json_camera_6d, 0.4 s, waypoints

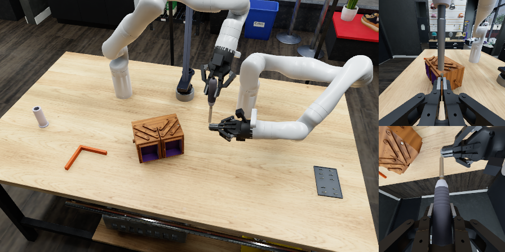R 82 -129 1071, -29 95 12, 90 31 -31, 29. L 103 5 1199, -97 -6 25, 22 -69 69, 2. Camera 1046, 1 -71 -70
{"right": {"position": [0.082, -0.129, 1.071], "rotation": [0.326, -0.015, 0.945, 0.900, 0.312, -0.305], "gripper": 0.029}, "left": {"position": [0.103, 0.005, 1.199], "rotation": [-0.131, -0.721, -0.680, 0.220, -0.690, 0.689], "gripper": 0.002}}

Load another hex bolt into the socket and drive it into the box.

{"right": {"position": [0.082, -0.125, 1.079], "rotation": [0.326, -0.015, 0.945, 0.900, 0.311, -0.305], "gripper": 0.000}, "left": {"position": [0.103, 0.005, 1.199], "rotation": [-0.131, -0.721, -0.680, 0.220, -0.690, 0.689], "gripper": 0.000}}
